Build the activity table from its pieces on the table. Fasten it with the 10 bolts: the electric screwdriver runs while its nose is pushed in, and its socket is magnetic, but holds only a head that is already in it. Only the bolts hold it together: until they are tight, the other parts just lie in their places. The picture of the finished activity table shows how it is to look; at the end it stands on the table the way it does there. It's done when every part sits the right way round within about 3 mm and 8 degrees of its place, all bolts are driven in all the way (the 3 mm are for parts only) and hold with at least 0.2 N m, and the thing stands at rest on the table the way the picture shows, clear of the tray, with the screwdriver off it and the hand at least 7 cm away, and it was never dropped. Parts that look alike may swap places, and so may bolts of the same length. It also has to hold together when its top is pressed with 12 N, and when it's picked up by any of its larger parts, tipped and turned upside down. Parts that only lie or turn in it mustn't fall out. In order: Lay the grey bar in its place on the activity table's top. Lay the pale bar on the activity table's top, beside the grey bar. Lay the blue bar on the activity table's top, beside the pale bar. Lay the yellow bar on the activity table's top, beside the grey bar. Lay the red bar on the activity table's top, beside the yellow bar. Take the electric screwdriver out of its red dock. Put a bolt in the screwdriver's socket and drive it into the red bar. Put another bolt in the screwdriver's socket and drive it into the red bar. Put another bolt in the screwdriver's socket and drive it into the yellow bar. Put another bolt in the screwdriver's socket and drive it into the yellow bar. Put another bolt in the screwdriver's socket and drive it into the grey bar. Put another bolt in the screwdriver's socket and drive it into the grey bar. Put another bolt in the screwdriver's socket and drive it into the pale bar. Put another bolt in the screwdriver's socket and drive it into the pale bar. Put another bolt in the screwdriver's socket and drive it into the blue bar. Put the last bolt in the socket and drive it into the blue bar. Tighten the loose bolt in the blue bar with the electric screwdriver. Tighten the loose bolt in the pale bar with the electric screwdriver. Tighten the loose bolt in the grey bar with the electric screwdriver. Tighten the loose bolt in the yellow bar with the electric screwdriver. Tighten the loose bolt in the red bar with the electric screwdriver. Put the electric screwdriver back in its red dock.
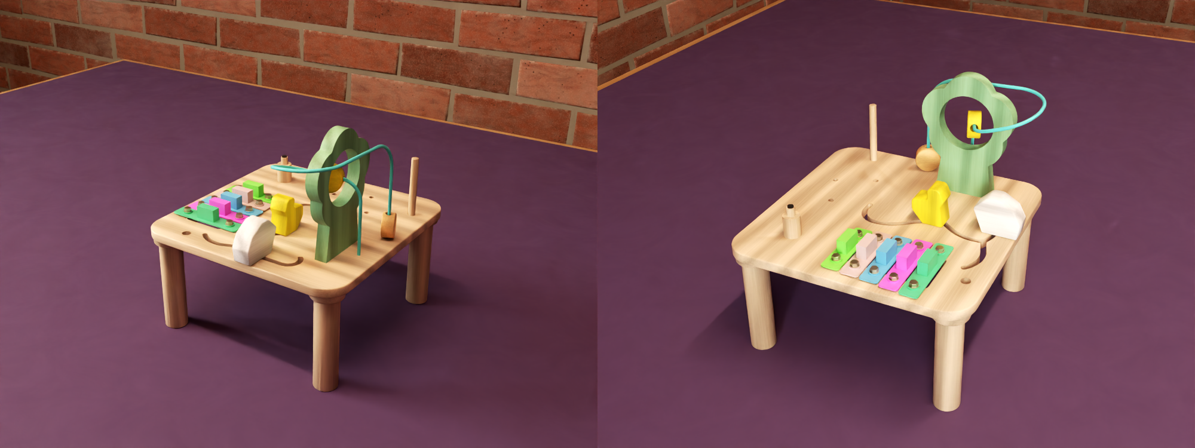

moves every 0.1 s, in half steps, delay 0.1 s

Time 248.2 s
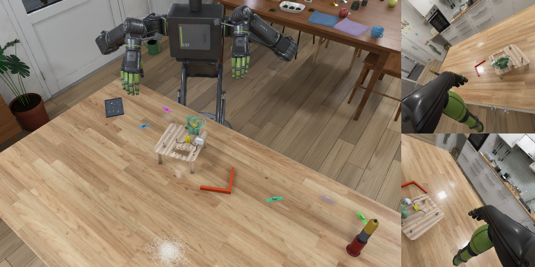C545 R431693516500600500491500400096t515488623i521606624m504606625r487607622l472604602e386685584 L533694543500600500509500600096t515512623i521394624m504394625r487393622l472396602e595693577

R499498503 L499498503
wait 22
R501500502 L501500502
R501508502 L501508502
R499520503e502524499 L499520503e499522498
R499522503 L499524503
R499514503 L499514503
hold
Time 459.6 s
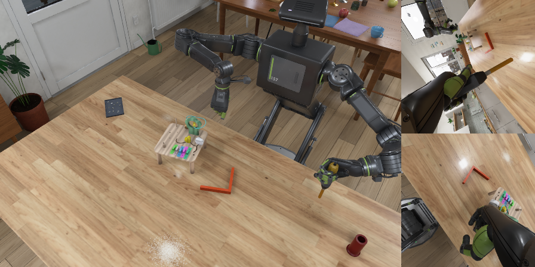C545 R520737524515587548475550417014t517527607i517567608m506543574r490540566l479539559e477682583 L587709398428539443560495420000t563403579i521458585m506469566r489469564l472460570e676718456

B500428500
B500428499
B500428499
B500427499
B500428500
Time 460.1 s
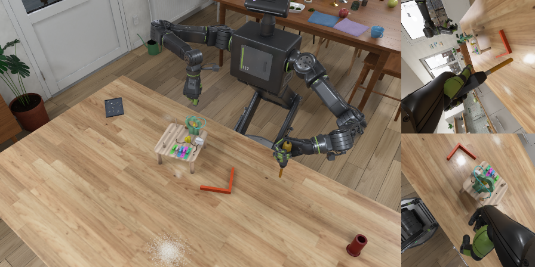C545 R489737548515587548475550417014t517527607i517567608m506543574r490540566l479539559e446682606 L555709421428539443560495420000t563403579i521458585m506469566r489469564l472460570e645718479

B500430500
B500432500
B500433499
B500437499
B500441499
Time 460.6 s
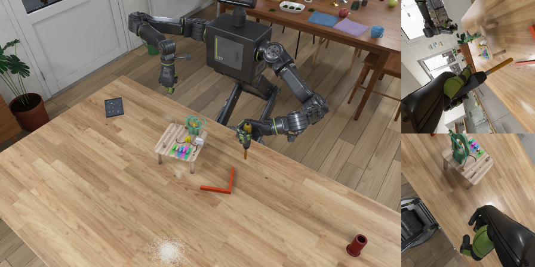C545 R459737570515587548475550417014t517527607i517567608m506543574r490540566l479539559e416682628 L525709443428539443560495420000t563403579i521458585m506469566r489469564l472460570e615718501

B500444500
B500450500
B500454500
B500461500
B500466500
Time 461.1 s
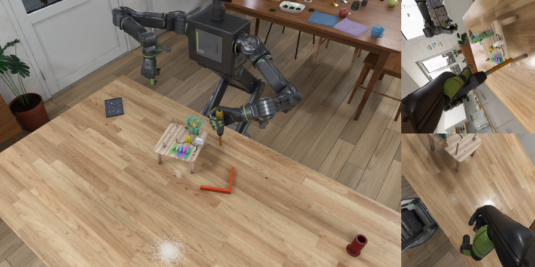C545 R436737587515587548475550417014t517527607i517567608m506543574r490540566l479539559e393682646 L502709460428539443560494420000t563403579i521458585m506469566r489469564l472460570e592718519

B500473499
B500479499
B500486500
B500493501
hold
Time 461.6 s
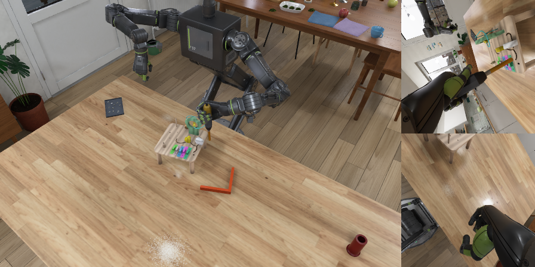C545 R427737595515587548475550417014t517527607i517567608m506543574r490540566l479539559e382682654 L493709467428539443560494420000t563403579i521458585m506469566r489469564l472460570e581718527

hold
hold
hold
hold
hold
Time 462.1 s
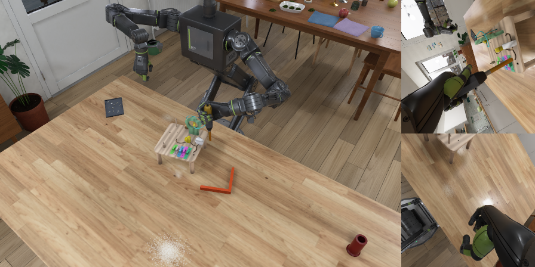C545 R427737594515587548474550417014t517527607i517567608m506543574r490540566l479539559e382682654 L494709467428539443560495420000t563403579i521458585m506469566r489469564l472460570e581718527

hold
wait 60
Rt500504500i500496500
R482508505496500502500t501505500i501495500
R460518505492502502500t500505500i501494500
R438532507487502502500i501494500
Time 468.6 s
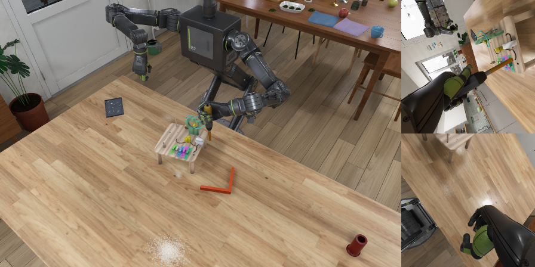C545 R425738594514587546474549417008t518531607i518564608m506543574r490540566l479539559e381682656 L493709467427539443560495420000t563403579i521458585m506469566r489469564l472460570e581718527

R424542505482502505500
R416548507481502507500t500501500
R414550508481502507500t500502500
R411550507479504508500t500502500
R408550504479504508500t500500499i500498499r500500499
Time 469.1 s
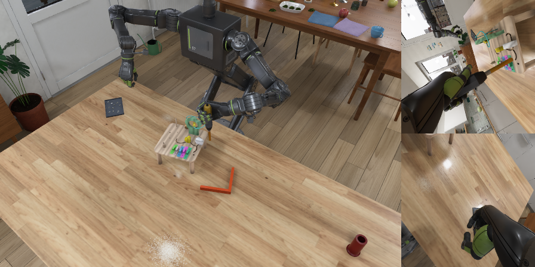C545 R403751595511594532470534411002t517534607i518559608m506543574r490540566l479539559e381691672 L493709467427539443560495420000t563403579i521458585m506469566r489469564l472460570e581718527

R408550504479502508500i500500499
R410550503479502506500t500501500
R412548500479504506500i500501500
R412548495479504508500r500500501
R413548497481502507500e502508508
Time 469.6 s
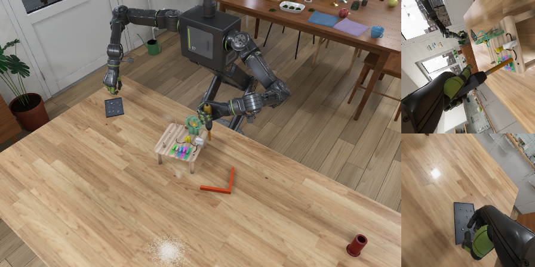C545 R378765594506599514466515407001t517535606i519559607m506544574r490540566l479539559e383697684 L493709467428539443560495420000t563403579i521458585m506469566r489469564l472460570e581718527

R416548502481502507500
R439544504483502506500
R469544505488502506500
R492528502493502504500
hold
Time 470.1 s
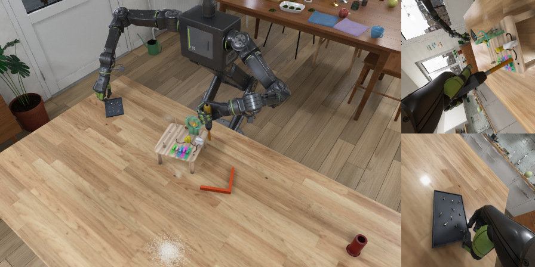C545 R362778594500600501464501407001t517535606i519559608m506544574r490540566l479539559e384701685 L493709467428539443560494420000t563403579i521458585m506469566r489469564l472460570e581718527

hold
hold
hold
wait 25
R499496503501502497500
R498492501504506494500
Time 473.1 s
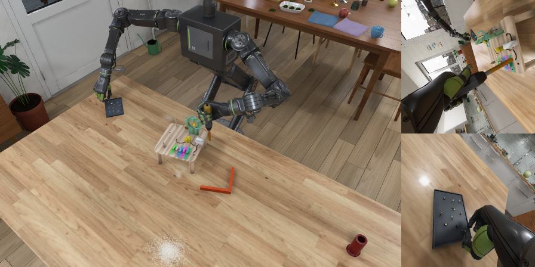C545 R362778594500600500464500407001t517535606i519559608m506544574r490540566l479539559e384701685 L493709467428539443560495420000t563403579i521458585m506469566r489469564l472460570e581718527

R500486500506514490500
R504486495509520487500
R509488491510524484500
R515494486512528483500
R516498483512530485500
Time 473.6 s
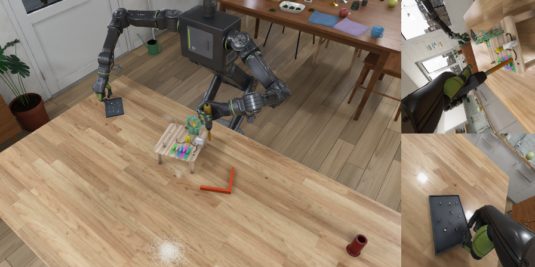C545 R364776592513599506450512414001t517535606i519559608m506544574r490540566l479539559e383700682 L493709467428539443560495420000t563403579i521458585m506469566r489469564l472460570e581718527

R516500483513530486500
R516500483514530488500
R519500484513532491500
R519498484512532494500
R521498485513532495500e496492457
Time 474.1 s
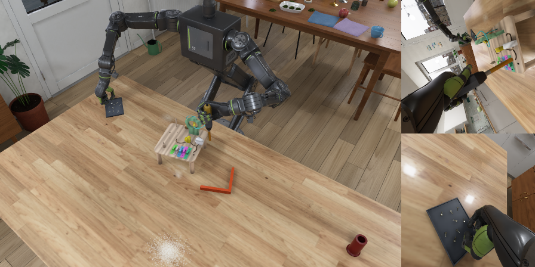C545 R369776588526596512429528435001t517535606i519559608m506544574r490540566l479539559e381701672 L493709467428539443560495420000t563403579i521458585m506469566r489469564l472460570e581718527

R520498483512532496500
R519498484511534499500
R518500486512534501500
R518496486511534503500
R518494486509534504500
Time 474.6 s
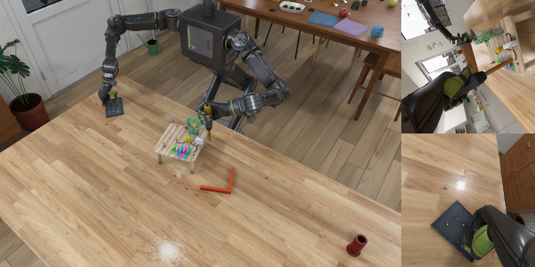C545 R374776583532594513414535463001t517535606i519559608m506544574r490540566l479539559e380700661 L493709467428539443560495420000t563403579i521458585m506469566r489469564l472460570e581717528

R521496485508534507500
R520496483506534508500
R519498484505532511500
R518496486504532512500
R520496486505532513500e508496453
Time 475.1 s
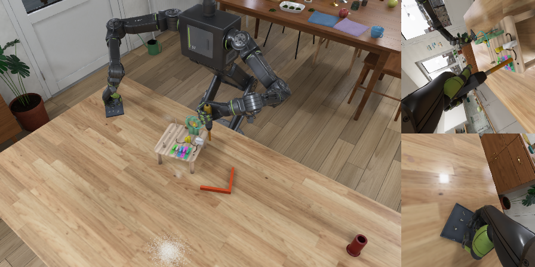C545 R379776578528595510404529494001t517535606i519559608m506544574r490540566l479539559e381700650 L493709467428539443560495420000t563403579i521458585m506469566r489469564l472460570e581717528

R521496485503532514500
R520496486502532517500
R520496487500530518500
R520504490500530518500
R514508493498528519500
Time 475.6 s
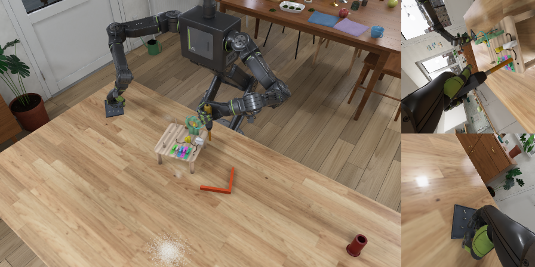C545 R384775574515599504404514523001t517535606i519559608m506544574r490540566l479539559e384700638 L493709467428539443560495420000t563403579i521458585m506469566r489469564l472460570e580718527

R510512497497526520500
R504514500496522518500
R501512502497516513500
R502506504497510508500
hold
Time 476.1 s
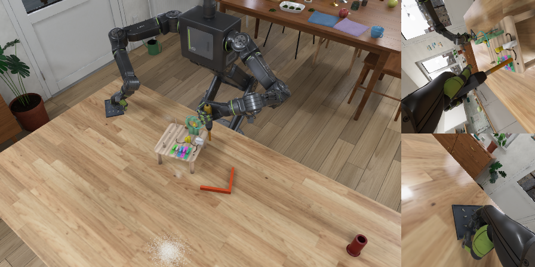C545 R385779572501600500409501542001t517535606i519559608m506544574r490540566l479539559e387704630 L493709467428539443560495420000t563403579i521458585m506469566r489469564l472460570e581718527

hold
hold
hold
hold
hold
hold
hold
R499500503
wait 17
R492500502501502502500
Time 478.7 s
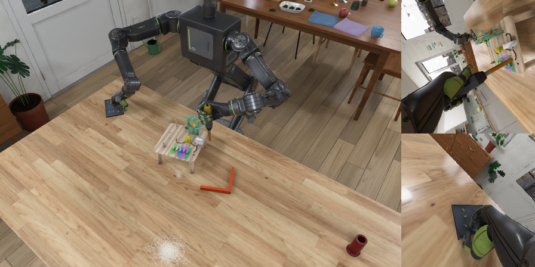C545 R386779572500600500410500543001t517535606i519559608m506544574r490540566l479539559e387704630 L493709467428539443560495420000t563403579i521458585m506469566r489469564l472460570e581718527

R480504501501504502500
R479508499500506500500
R484510499
R491512500
R496512502500500500500
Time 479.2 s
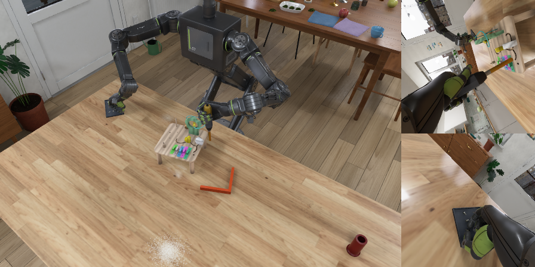C545 R382781572500600500411500546001t517535606i519559608m506544574r490540566l479539559e387705629 L493709467428539443560495420000t563403579i521458585m506469566r489469564l472460570e581718527

R499508503
R499506503
R499506503
hold
Rt500499500
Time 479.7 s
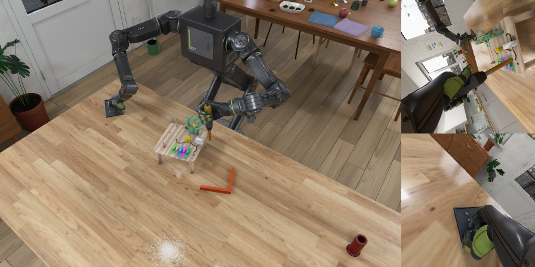C545 R381783572499600500411499546000t517536606i519558607m506544574r490540566l479539559e388706629 L494709467428539443560495420000t563403579i521458585m506469566r489469564l472460570e581718527

Rt501501499i500499500m500500499r500500499
Rt501503498i500497499m500500497r500500497l500500497
hold
Rm500500497r500500497l501500497
Rt500502500m500500497r500500497l501501498
R502502504m500500497l501501498
